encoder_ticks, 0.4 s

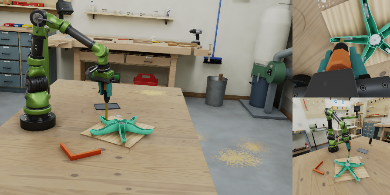R joints 45 0 48 121 -7 62 -76, 331 48 177, 11 14 -98, 83 -55 1, 36. Camera 527 -1404 626, 1 95 -30, 100 2 7
2565,2047,2599,3421,1971,2756,1185,36

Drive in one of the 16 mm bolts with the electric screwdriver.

2562,2064,2601,3423,1945,2755,1204,26
